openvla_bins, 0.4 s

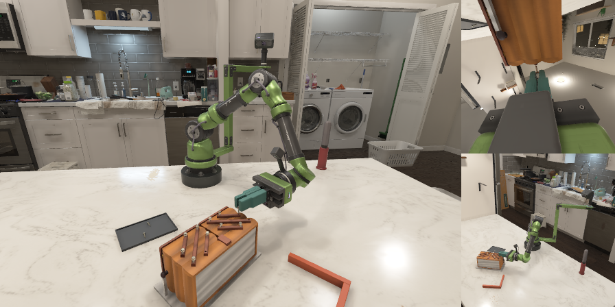R 26 114 517, -81 24 -53, 59 28 -76, 6. Camera 417, 0 -94 -33

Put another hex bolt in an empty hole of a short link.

127 130 130 128 128 128 0
